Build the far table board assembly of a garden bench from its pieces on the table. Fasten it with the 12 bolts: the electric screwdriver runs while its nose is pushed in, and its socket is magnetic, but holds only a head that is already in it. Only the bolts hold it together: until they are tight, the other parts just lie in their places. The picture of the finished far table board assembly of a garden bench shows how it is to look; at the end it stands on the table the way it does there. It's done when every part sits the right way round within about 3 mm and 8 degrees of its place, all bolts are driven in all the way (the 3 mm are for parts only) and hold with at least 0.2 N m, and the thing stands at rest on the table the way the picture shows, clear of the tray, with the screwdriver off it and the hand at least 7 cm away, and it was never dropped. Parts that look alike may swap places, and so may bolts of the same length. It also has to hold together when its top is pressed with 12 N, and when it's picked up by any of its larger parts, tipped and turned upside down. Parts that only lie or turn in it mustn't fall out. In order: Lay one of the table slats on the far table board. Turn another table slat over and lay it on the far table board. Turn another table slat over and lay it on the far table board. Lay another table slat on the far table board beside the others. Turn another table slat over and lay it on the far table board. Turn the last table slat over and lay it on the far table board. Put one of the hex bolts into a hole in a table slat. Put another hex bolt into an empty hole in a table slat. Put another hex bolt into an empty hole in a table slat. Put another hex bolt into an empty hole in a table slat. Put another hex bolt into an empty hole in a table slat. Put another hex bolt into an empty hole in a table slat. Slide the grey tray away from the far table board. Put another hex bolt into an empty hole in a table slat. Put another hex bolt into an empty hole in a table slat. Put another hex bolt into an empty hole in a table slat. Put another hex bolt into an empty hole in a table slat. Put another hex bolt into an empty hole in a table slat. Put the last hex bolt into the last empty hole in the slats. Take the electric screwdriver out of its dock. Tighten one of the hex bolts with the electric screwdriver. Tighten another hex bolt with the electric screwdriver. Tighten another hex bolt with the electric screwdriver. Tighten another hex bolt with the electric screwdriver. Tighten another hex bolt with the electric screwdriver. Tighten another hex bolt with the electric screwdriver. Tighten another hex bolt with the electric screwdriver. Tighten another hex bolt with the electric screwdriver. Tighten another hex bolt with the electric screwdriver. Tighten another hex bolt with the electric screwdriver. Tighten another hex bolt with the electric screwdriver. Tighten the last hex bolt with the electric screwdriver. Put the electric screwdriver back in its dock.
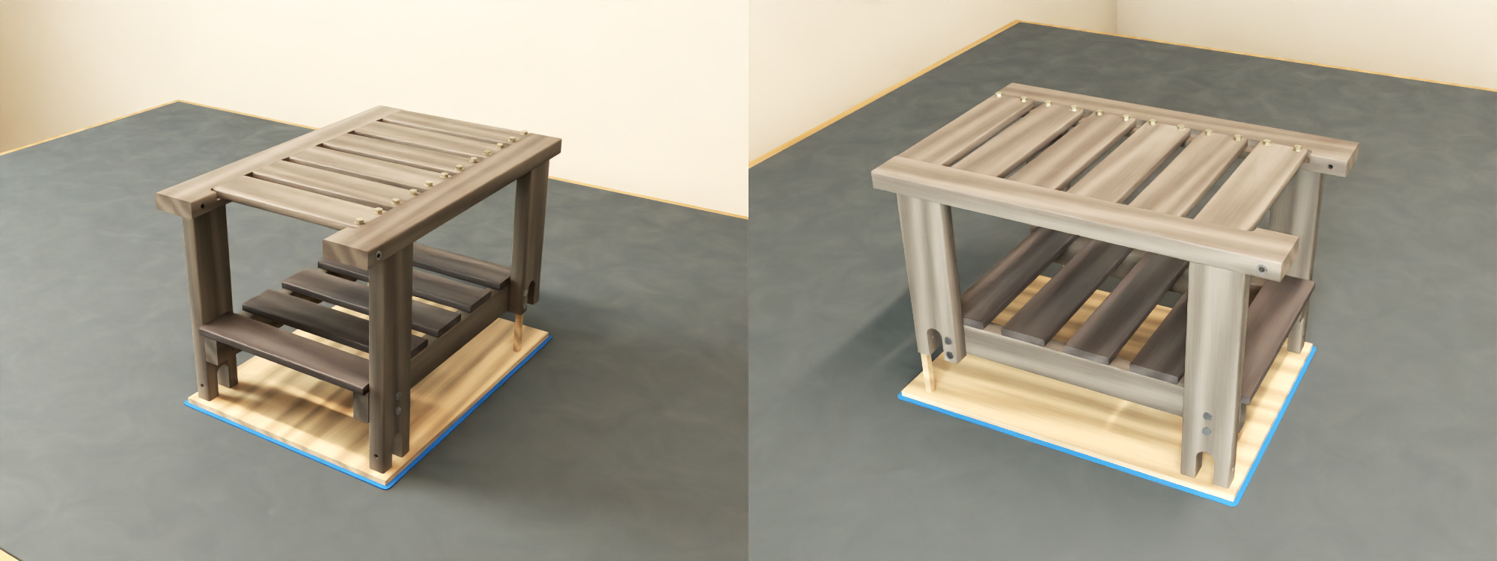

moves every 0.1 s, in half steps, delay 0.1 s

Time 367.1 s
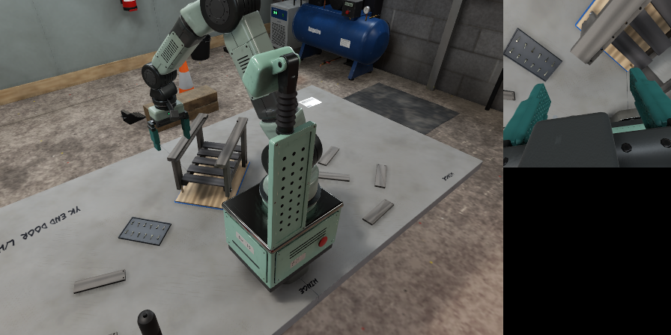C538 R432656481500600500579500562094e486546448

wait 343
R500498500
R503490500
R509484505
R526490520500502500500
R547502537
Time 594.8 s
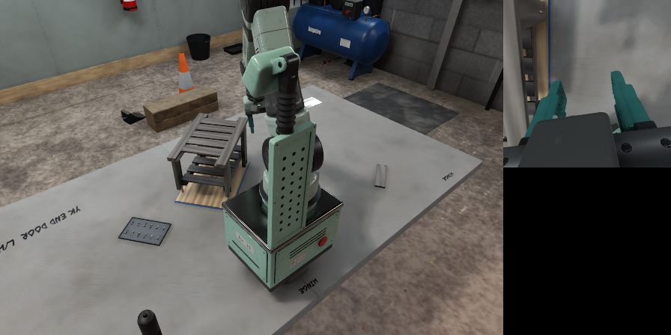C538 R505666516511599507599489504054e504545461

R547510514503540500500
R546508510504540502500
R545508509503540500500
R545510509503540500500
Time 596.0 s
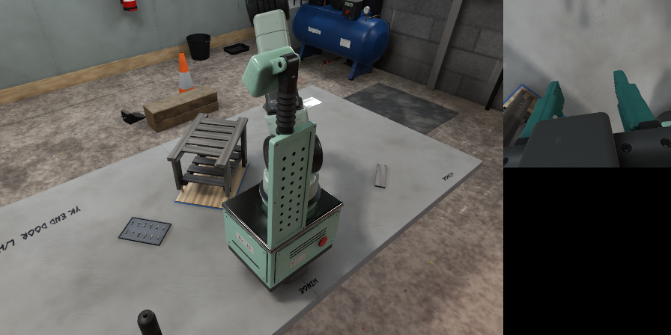C538 R532673523514599501567491427060e507551474

R542508505502540499500
R545508506503540498500
R542508505503538498500
R544510504502540499500
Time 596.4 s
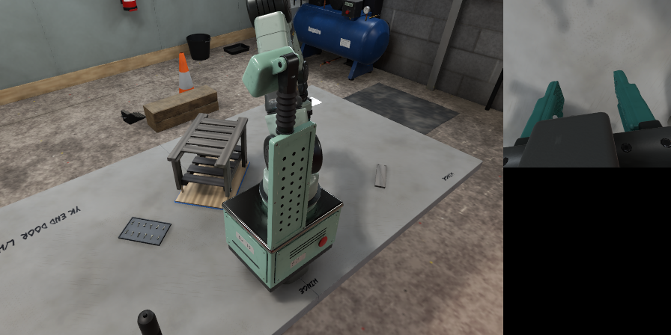C538 R542675524515599499544492410060e508554478

R544510504502540499500
R544512504502538499500
R545512506503538498500
R546510504500540497500
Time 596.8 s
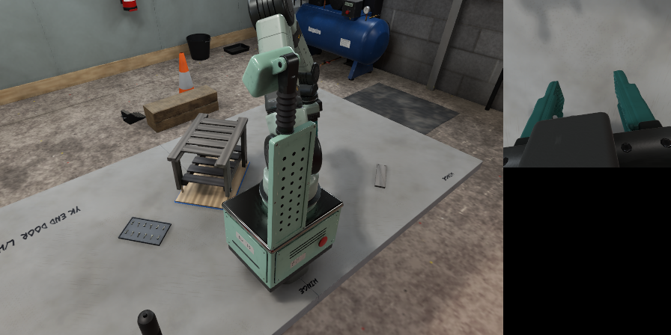C538 R551677525515599496517493402060e510558483

R544510504500540497500
R544512504502540499500
R542514503502538499500
R542514503500538497500
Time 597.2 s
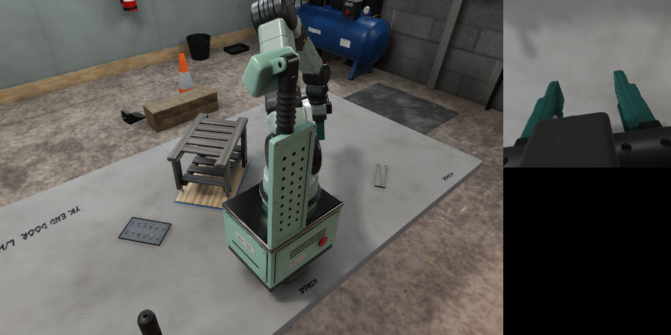C538 R560679526514599492488494401060e512563489

R542512503502540496500
R542510503502540496500
R542510503500540497500
R542512505500540497500
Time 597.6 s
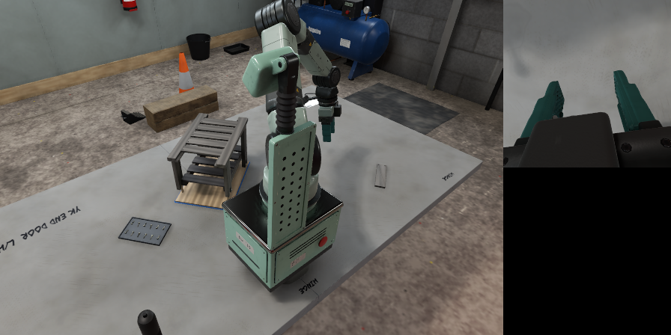C538 R569682526514598489460495408060e515568494

R541514504500540497500
R542514503499540498500
R541514501499538498500
R541514501500540497500
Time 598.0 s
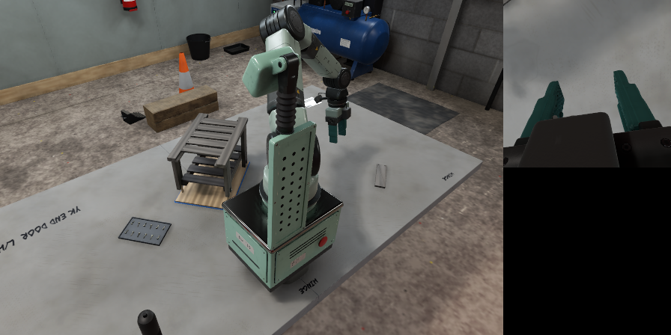C538 R578684527512598485436496424060e519575500

R540514502500538497500
R542516503500540497500
R542516503499540498500
R541518501499540498500
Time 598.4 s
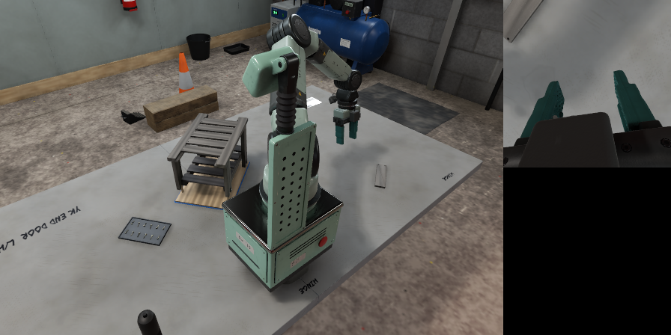C538 R586687528509598482417497445060e524583504

R540518499499538498500
R543516500498538497500
R544516501498540497500
R542518505499540498500
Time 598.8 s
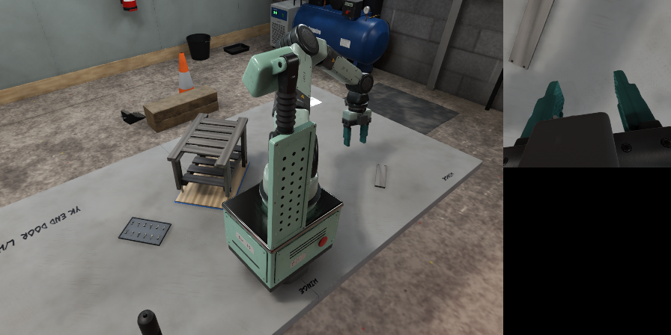C538 R595691528504598478404498471060e531591508

R546520504499540498500
R550522502499540498500
R556526500499540498500
R558530500499538498500
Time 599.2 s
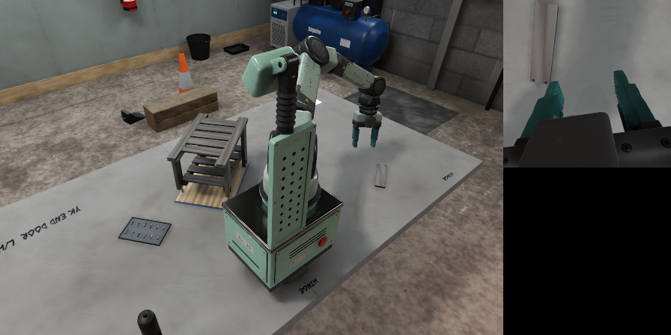C538 R605695529499597477400499500060e540600510

R567536501499536498500
R570540502499532498500
R564542501500524500500
R556544500500514500500
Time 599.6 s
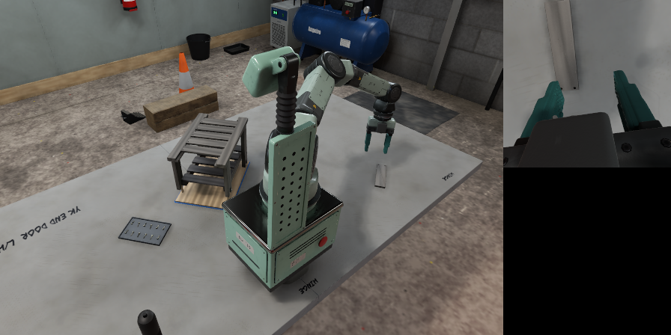C538 R618702529494597476403500526060e555612508

R536538500500506500500
R520532500
R508518501
hold
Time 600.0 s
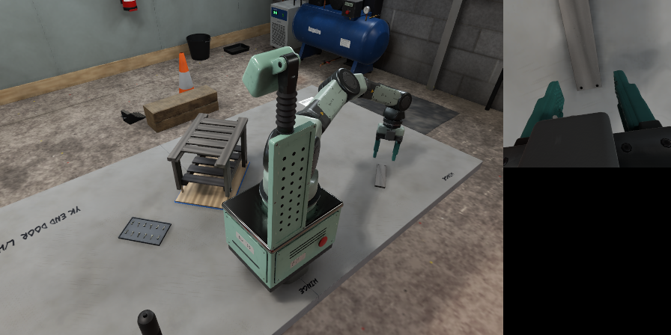C538 R626710529492597476405500532060e565623504

hold
R500500500
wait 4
R499504496497500500500
R493512485491500502500
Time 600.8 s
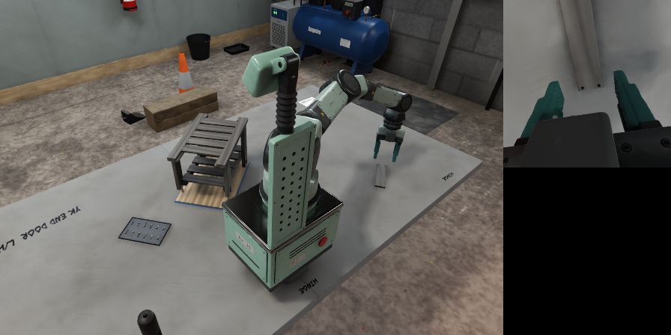C538 R627711529492597476405500532060e566624504

R490520475486500505500
R488524469482500506500
R490524467482500506500
R488526469482500506500
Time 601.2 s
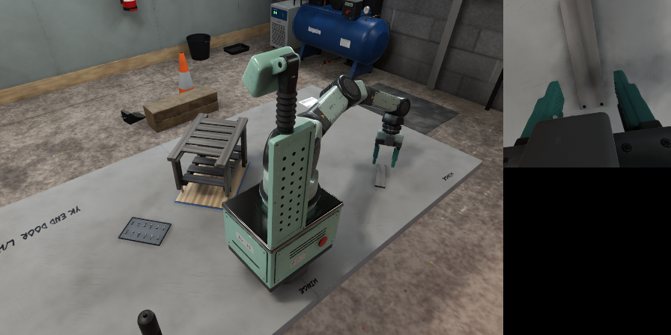C538 R625715523489594467405500532060e566628504

R490524467482500506490
R489520473482500506500
R493516478484502505500
R495514484
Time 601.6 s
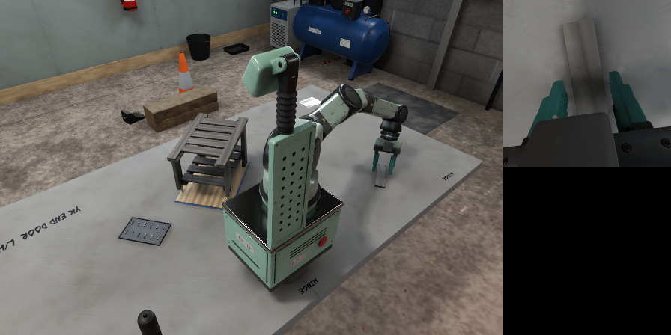C538 R623719517485588455405500532050e568635503

R497508490
hold
R499500498500500500460
R500500500500500500460
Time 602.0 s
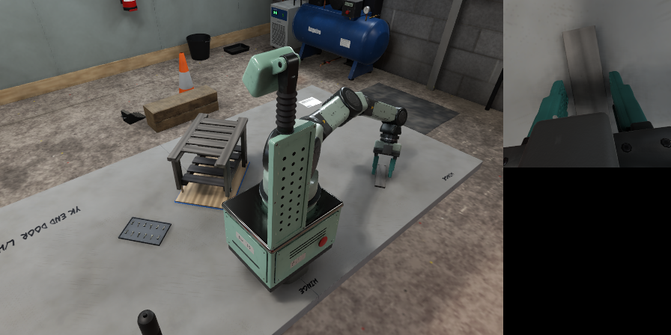C538 R622721515484587453406500533050e569637502

R500500500500500500460
hold
R500500500500500500490
R500500500500498500490
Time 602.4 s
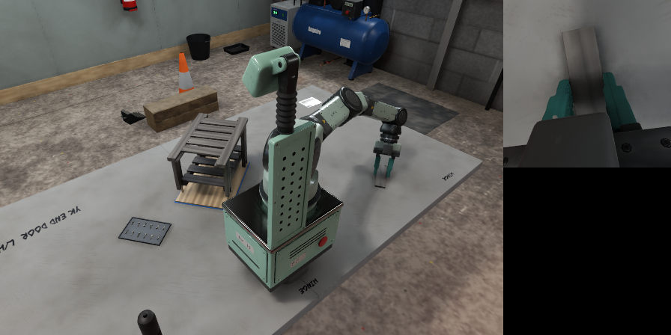C538 R622721515484587453406500533037e569637502

R500500500500498500490
R498500501500500500500
hold
hold
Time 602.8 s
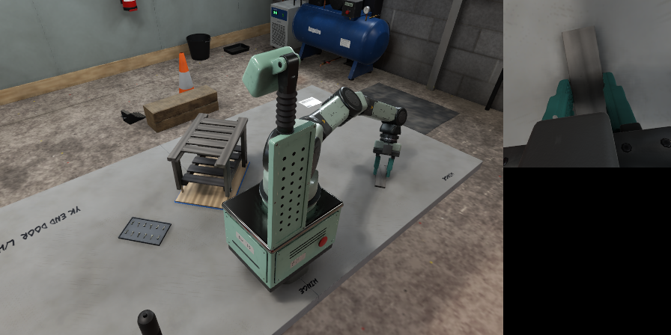C538 R622721516484587453405500533037e568637502

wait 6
Re514486492
hold
hold
R500502500
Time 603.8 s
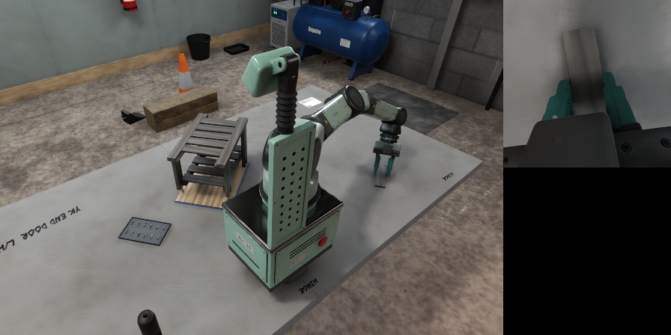C538 R622721516484587453405500533037e570635501

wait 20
R500494500503500498500
R500482500510500497500
R501472502518500494500
R502468499525498490500
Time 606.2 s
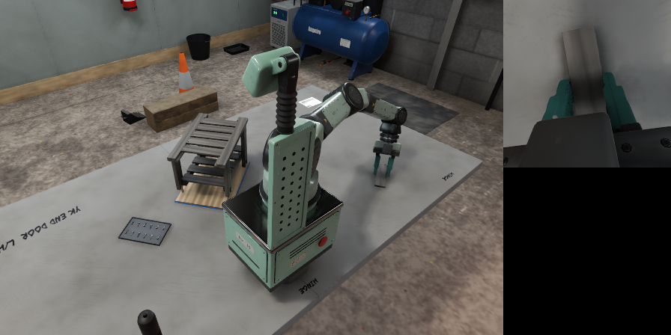C538 R622719516485588456405500533037e569631503

R497468500531496488500
R494470499533494490500
R490474500535488490500
R487476503534484491500
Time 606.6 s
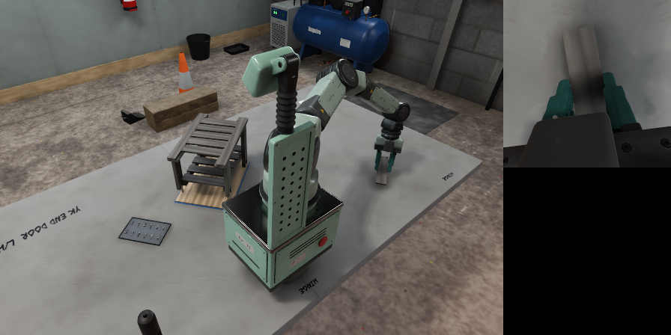C538 R622713515492596475405500530037e562612505

R485478504531482491500
R484482505531480494500
R482484506529478495500
R482484506530476497500
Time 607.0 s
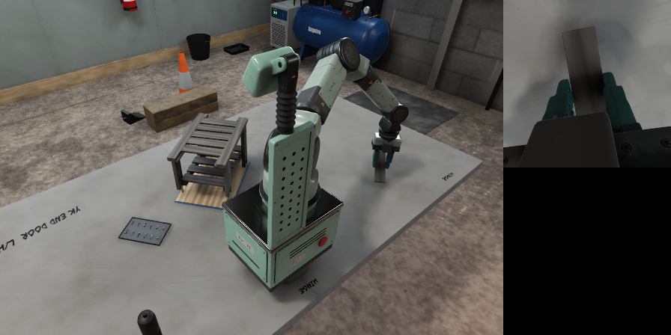C538 R619709516500600498402500518037e560595501

R481486508530476497500
R481488505530476500500
R481490505530476502500
R484490505530476502500
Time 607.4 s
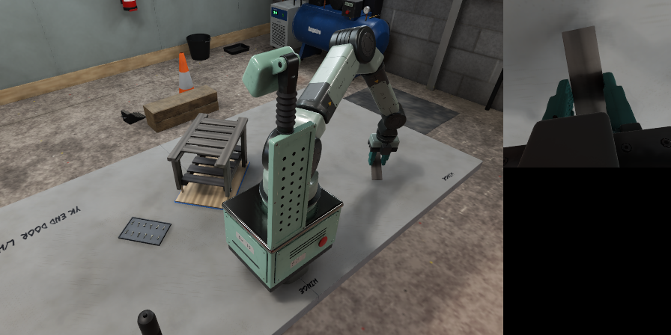C538 R614706518501598519400500501037e568583490

R484490505530476502500
R482492506531476504500
R482494506532476506500
R482494506531476507500
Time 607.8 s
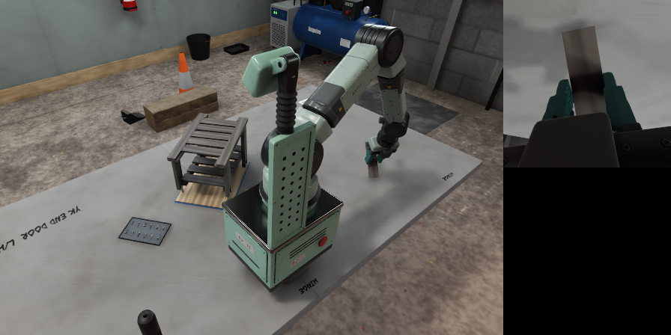C538 R611704519494592539401500484037e580579475

R482494506529476508500
R482496506529474511500
R483496508530476512500
R483498508530478512500
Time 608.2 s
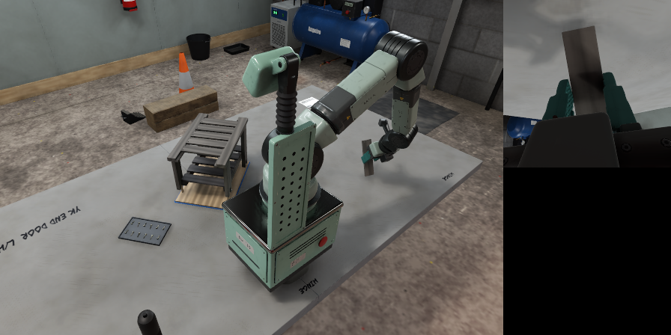C538 R607703520481581555406500467037e590583464

R485498504530480512500
R487500503531482514500
R490500503528488514500
R494504502523492513500
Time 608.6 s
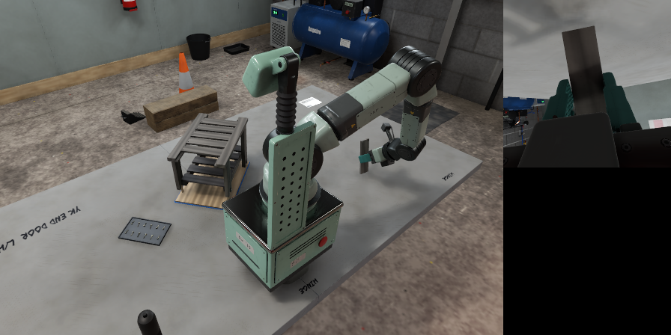C538 R604702521465566567412500453037e598591457

R496504501519494511500
R496504501516498511500
R497502500512500506500
R500502500505500504500
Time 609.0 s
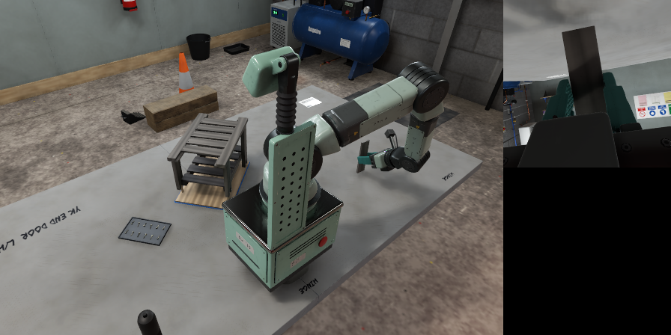C538 R603703522457552574414500450037e603599453

hold
R500500500
hold
hold
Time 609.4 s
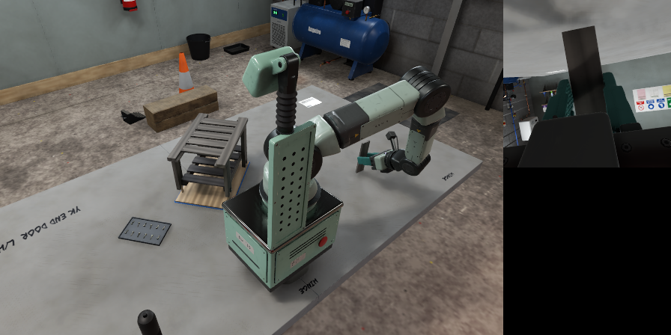C538 R603703521456550575414500450037e604601453

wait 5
R500502500
R500506500
R500508500
R500508500
R500508500
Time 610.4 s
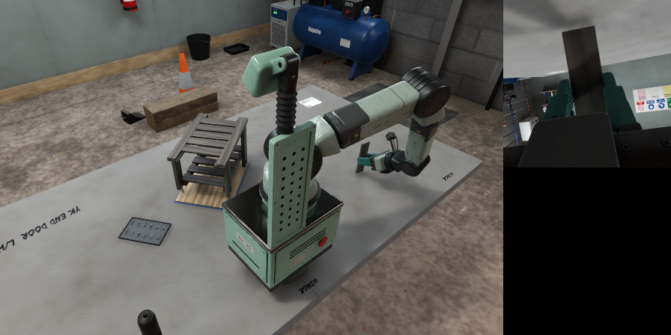C538 R603704521456550575414500450037e604601453

R500506500
R500504500
R500504500
R500506500
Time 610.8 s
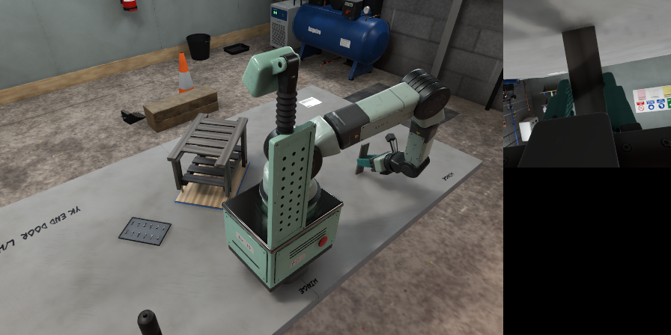C538 R603706521456550575414500450037e604602453

R500506500
R500500500
hold
hold
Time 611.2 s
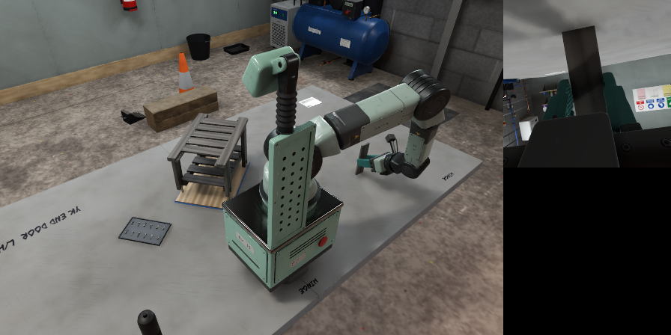C538 R603706521456549575414500450037e605603453

hold
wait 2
R500500500500500500531
hold
hold
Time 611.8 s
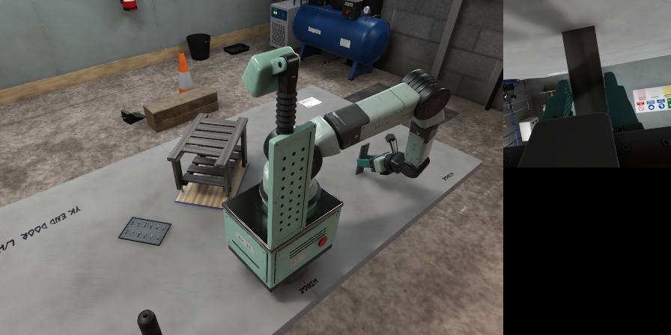C538 R603706521457550575414500450047e604603453

hold
hold
hold
R500500500496500498500
R500498500489500493500
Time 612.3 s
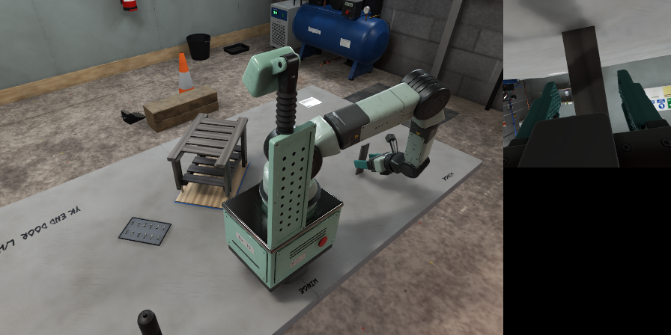C538 R603706521457550575414500450068e604603453

R500494500481500489500
R500494500475500487500
R500494500471500485500
R498492501468500482500
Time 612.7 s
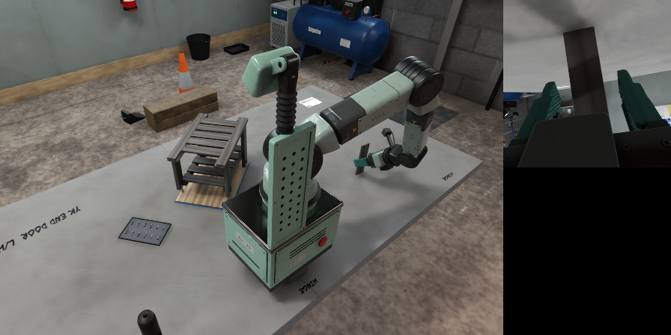C538 R603705522461563567414500450068e600596457

R498492501467500480500
R500492500467500480500
R500494500467500480500
R500492500467498480500
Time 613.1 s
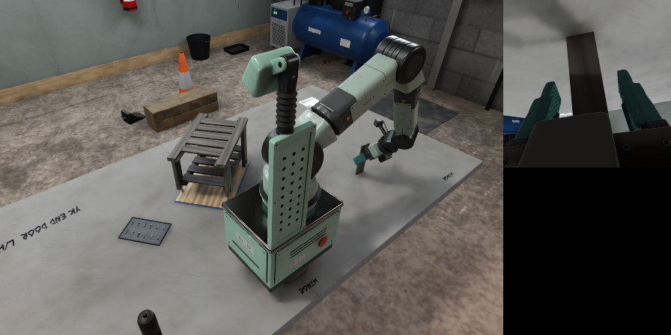C538 R603703522471582550413500450068e590585467

R500492500467500480500
R500492500465500481500
R500494500465500481500
R500494500467500480500
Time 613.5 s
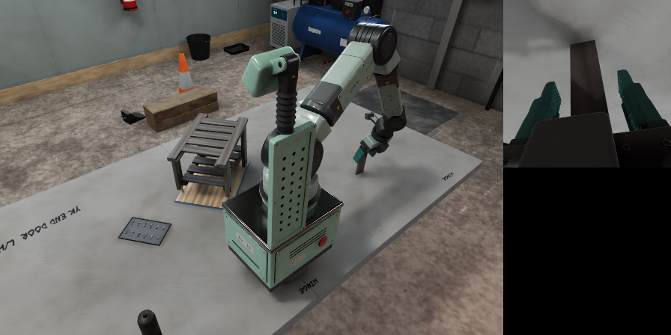C538 R603702521483594528414499450068e575579480

R498494501467500480500
R498496501467500480500
R500498503467500480500
R500498500465500481500
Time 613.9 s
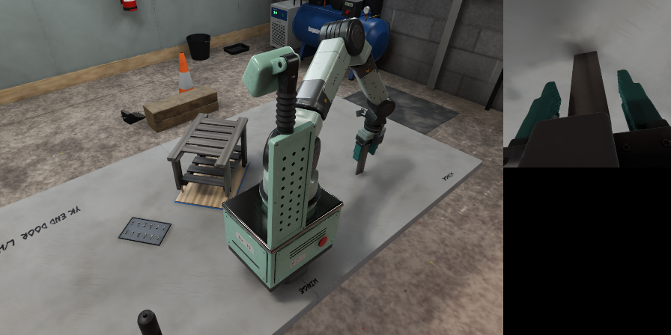C538 R602701522497600505414500450068e559580493

R500496500465500481500
R500496500467500480500
R500496500467498480500
R500498500467498480500
